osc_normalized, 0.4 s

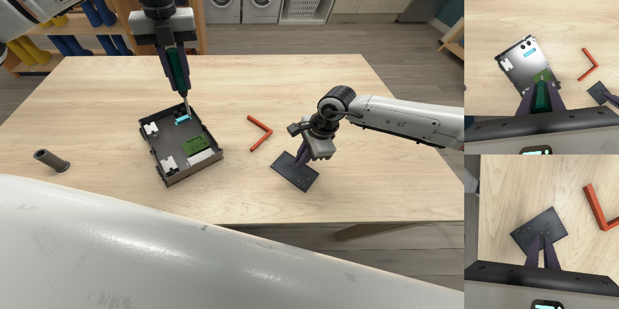R 490 -134 43, 0 0 -100, 94 35 0, 11. L 525 264 258, -1 -1 -100, 41 -91 0, 29. Base. Camera 138 17 566, 53 13 -84, 24 -97 0

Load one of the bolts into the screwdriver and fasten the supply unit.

[0.003, 0.002, -0.009, 0.000, 0.002, 0.109, 0.83, 0.235, -0.506, 0.029, -0.008, -0.004, 0.001, 1.00, 0.000, 0.000, 0.000]
